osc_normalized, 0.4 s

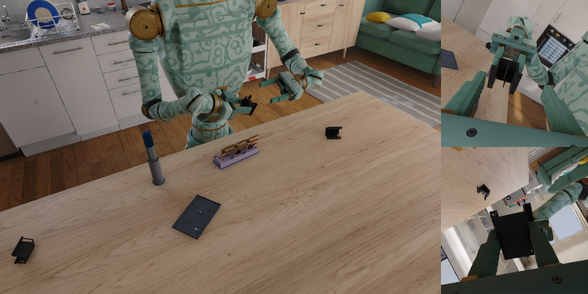R 333 11 972, -6 93 -36, -96 5 27, 37. L 329 111 997, 0 -100 1, -94 0 35, 73. Base. Camera 1122 -447 1517, -71 32 -63, 44 90 -5

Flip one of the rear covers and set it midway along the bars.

[0.018, -0.063, -0.125, -0.401, -0.085, 0.094, 0.51, 0.001, 0.105, 0.002, 0.000, 0.000, 0.000, -0.32, 0.000, 0.000, 0.000]
